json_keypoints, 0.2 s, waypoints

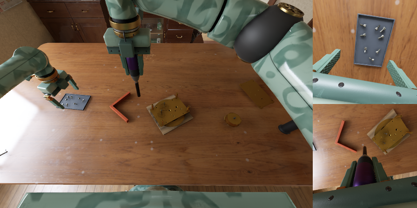R 484 72 271, -1 0 -100, -2 -100 0, 34. L 534 426 71, 0 1 -100, 98 -20 0, 110. Base. Head 0 55. Camera 167 0 533, 57 0 -82, 0 -100 0
{"right": {"points": [485.4, 71.7, 390.6, 484.5, 98.7, 270.6, 483.6, 44.9, 270.6]}, "left": {"points": [533.8, 425.8, 191.0, 597.8, 413.3, 71.1, 470.4, 439.5, 70.8]}, "base": [0.0, 0.0, 0.000], "head": [-0.001, 0.960]}

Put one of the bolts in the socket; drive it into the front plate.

{"right": {"points": [485.2, 71.6, 391.5, 484.0, 81.7, 271.5, 483.7, 61.7, 271.5]}, "left": {"points": [534.4, 424.2, 189.7, 598.9, 416.6, 69.7, 469.9, 432.7, 69.8]}}
